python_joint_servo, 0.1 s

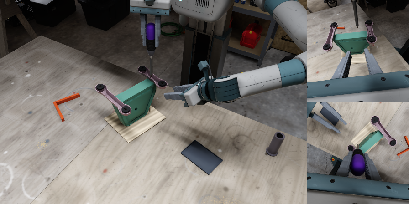R joints 101 15 -81 103 -77 98 -110, 521 20 426, 1 1 -100, 36 -93 -1, 33. L joints 77 53 -90 99 -46 57 -76, 558 137 264, -19 -79 -58, -97 23 0, 40. Torso joints 783. Base. Camera 1258 484 976, -61 -37 -70, -53 85 0
right.servo_j([1.769, 0.257, -1.410, 1.801, -1.342, 1.717, -1.928])
right.gripper.move(0.033)
left.servo_j([1.353, 0.916, -1.576, 1.723, -0.810, 1.002, -1.335])
left.gripper.move(0.040)
torso.move(0.783)
base.move(0.000, 0.000, 0.000)

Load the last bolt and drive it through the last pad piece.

right.servo_j([1.744, 0.374, -1.419, 1.997, -1.335, 1.689, -1.855])
right.gripper.move(0.023)
left.servo_j([1.581, 0.929, -1.754, 1.873, -1.155, 1.063, -1.008])
torso.move(0.784)
